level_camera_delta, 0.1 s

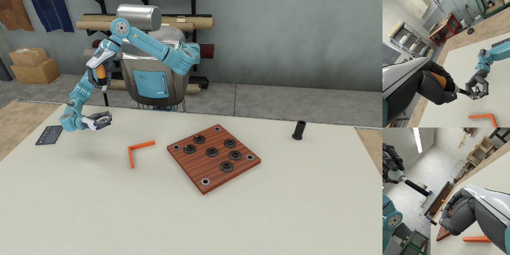R -363 594 832, 90 -16 41, 41 0 -91, 0, tips 18 40 106, 19 54 107, 7 45 64. L -363 434 816, -3 99 -10, 78 9 62, 21, tips 15 -22 124, 25 -59 126, 6 -57 126. Base. Camera 1550, -2 63 78, 100 3 0

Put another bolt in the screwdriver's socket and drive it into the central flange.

R500500500t500503499i500498499m500500500 L502524502499509503485t502486497i498509497m500503499
